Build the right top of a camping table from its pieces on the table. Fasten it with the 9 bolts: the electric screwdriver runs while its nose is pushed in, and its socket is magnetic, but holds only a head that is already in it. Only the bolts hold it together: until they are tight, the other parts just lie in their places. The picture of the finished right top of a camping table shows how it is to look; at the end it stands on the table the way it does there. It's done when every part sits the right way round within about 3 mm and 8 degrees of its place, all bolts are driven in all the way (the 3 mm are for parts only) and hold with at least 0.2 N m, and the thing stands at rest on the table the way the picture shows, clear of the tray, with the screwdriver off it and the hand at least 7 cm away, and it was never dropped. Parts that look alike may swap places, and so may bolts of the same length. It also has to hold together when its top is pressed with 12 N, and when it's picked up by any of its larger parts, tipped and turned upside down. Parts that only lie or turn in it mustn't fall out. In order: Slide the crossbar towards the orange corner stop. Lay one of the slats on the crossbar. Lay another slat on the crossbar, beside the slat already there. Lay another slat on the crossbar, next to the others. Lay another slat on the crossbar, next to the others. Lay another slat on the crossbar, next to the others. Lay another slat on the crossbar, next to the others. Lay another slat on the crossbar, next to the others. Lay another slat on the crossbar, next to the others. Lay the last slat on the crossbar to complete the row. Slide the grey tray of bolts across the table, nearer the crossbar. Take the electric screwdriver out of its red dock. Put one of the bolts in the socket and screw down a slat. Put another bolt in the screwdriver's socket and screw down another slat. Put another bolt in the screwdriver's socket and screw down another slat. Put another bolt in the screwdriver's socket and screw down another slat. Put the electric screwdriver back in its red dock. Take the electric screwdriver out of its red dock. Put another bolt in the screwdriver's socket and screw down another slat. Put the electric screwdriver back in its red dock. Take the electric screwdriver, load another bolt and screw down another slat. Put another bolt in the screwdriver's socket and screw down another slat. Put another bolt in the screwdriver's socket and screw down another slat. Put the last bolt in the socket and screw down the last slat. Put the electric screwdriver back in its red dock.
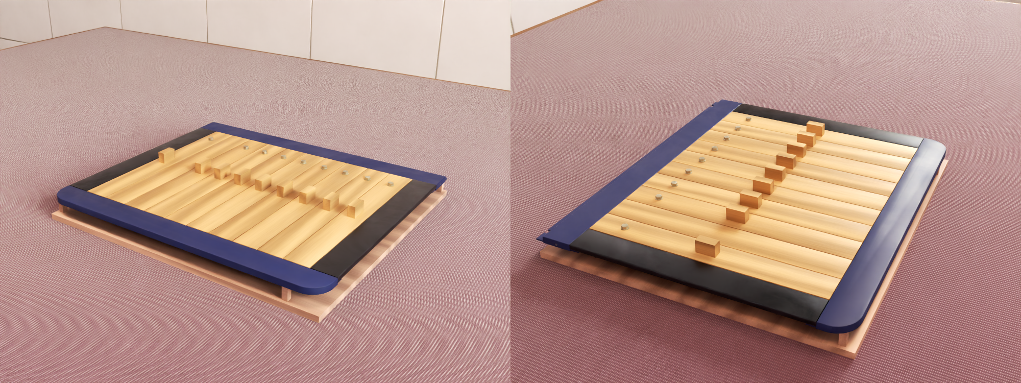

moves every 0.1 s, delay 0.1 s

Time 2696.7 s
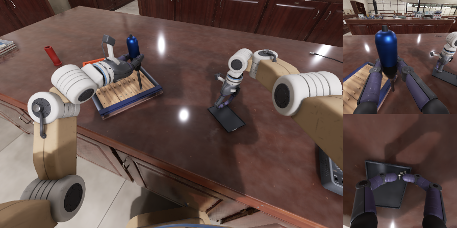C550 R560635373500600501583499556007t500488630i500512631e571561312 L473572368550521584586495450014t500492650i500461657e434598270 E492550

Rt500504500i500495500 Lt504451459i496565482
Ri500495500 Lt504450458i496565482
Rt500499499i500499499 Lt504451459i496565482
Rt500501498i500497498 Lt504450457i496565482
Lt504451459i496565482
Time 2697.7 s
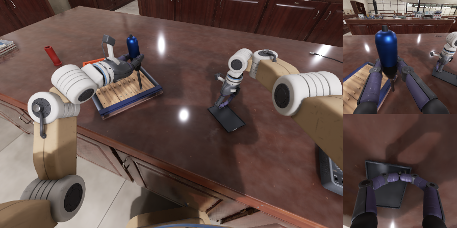C550 R560635373500600501583499556001t500490631i500508631e571561312 L473572368550521584586495450014t500492650i500461657e434598270 E492550

Lt504451459i496565482
R499498495 Lt504450457i496565482
R499498494 Lt504451459i496565482
R498498491 Lt504450458i496565482
R496498488 Lt504451459i496565482
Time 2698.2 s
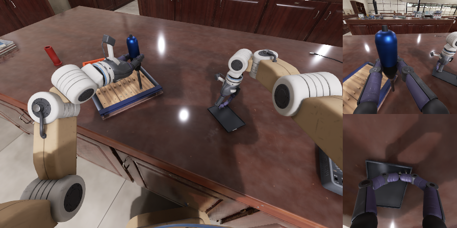C550 R560635373500600501583499555001t500490631i500508631e571562312 L473572368550521584586495450014t500491650i500461657e434598270 E492550

R496498487 Lt504450458i496565482
R496498488500500500500 Lt504451459i496565482
R496498488 Lt504450458i496565482
R496498488 Lt504451459i496565482
R497498490 Lt504450457i496565482
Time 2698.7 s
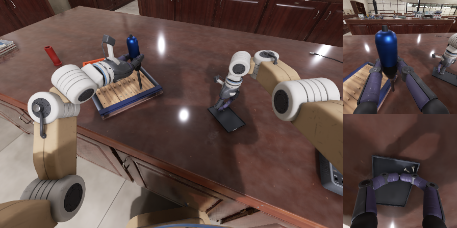C550 R558635368500600502583499556001t500490631i500508631e572565311 L473572368550521584586495450014t500492650i500461657e434598270 E492550

R498498493 Lt504451459i496565482
Rt500501499i500498499 Lt504450458i496565482
Rt500499500i500501500 Lt504451459i496565482
Rt500497500i500503500 Lt504450458i496565482
Rt500495500i500505500 Lt504451459i496565482
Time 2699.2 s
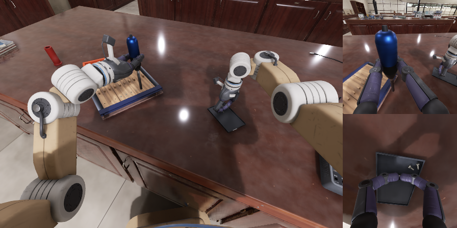C550 R558635366500600502583499556002t500490630i500508631e572566311 L473572368550521584586495450014t500492650i500461657e434598270 E492550

Rt500495500i500507500 Lt504450458i496565482
Ri500505500 Lt504451459i496565482
Lt504450457i496565482
Lt504451459i496565482
Lt504450458i496565482
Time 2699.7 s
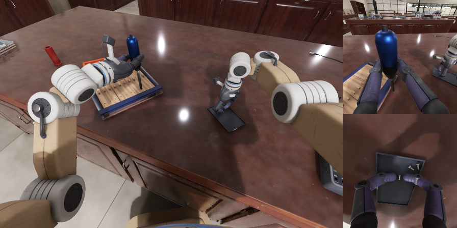C550 R558635366500600502583499556014t500484630i500515631e572566311 L473572368550521584586495450014t500491650i500461657e434598270 E492550

Lt504451459i496565482
R500496496 Lt504450458i496565482
R500494496 Lt504451459i496565482
R500493496 Lt504450458i496565482
R501492495 Lt504451459i496565482
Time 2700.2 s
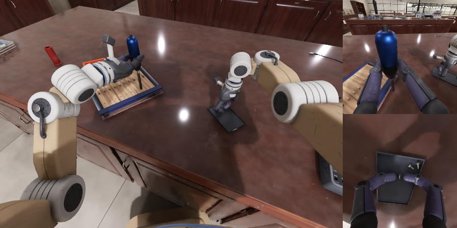C550 R558634366500600502583499556015t500484631i500515631e572566311 L473572368550521584586495450014t500492650i500461657e434598270 E492550

R501494495 Lt504450457i496565482
Lt504451459i496565482
Lt504450458i496565483
Lt504451459i496565483
Lt504450458i496565482
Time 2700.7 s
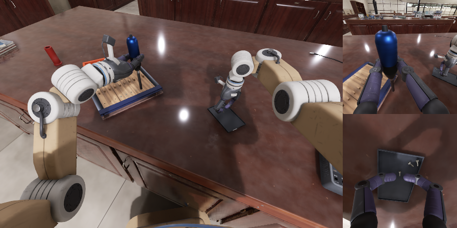C550 R558633365500600502583499556015t500484631i500515631e573565311 L473572368550521584586495450015t500491650i500460657e434598270 E492550

Lt504451459i496566482
Lt504450458i496567482
Lt504451459i496566482
Lt504450458i496566482
Lt504451459i496566482
